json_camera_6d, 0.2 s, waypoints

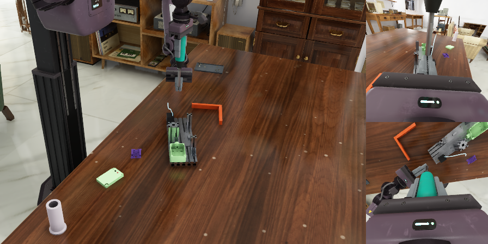R -11 -266 1474, -4 85 53, -43 46 -77, 36. L -18 -139 1565, -1 64 -77, -100 -4 -2, 2. Base. Camera 873, 4 -84 -54
{"right": {"position": [-0.011, -0.266, 1.474], "rotation": [0.900, 0.262, -0.347, -0.433, 0.463, -0.773], "gripper": 0.036}, "left": {"position": [-0.018, -0.139, 1.565], "rotation": [0.041, -0.768, -0.639, -0.999, -0.038, -0.018], "gripper": 0.002}, "base": [0.000, 0.000, 0.000]}

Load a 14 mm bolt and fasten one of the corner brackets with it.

{"right": {"position": [-0.011, -0.266, 1.474], "rotation": [0.912, 0.251, -0.326, -0.409, 0.479, -0.777], "gripper": 0.026}, "left": {"position": [-0.015, -0.140, 1.565], "rotation": [0.045, -0.769, -0.637, -0.999, -0.042, -0.020], "gripper": 0.000}, "base": [0.000, 0.000, 0.000]}
